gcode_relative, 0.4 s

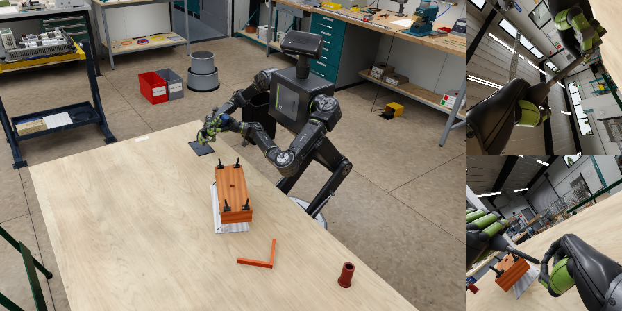R 435 -159 122, 7 98 -19, 98 -2 21, 0, tips 17 40 106, 19 52 108, 7 45 63, -10 43 56, -22 42 51. L 466 -104 242, 100 7 7, -5 95 -31, 0, tips 16 -43 124, 17 -52 123, 6 -42 78, -10 -38 74, -23 -36 72. Base. Camera 1193 1204 1103, -45 -69 -56, -84 54 2

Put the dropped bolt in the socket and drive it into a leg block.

T1 G91 G1 X-1.5 Y2.7 Z6.7 A-3.4 B1.9 C-1.7 S0.0
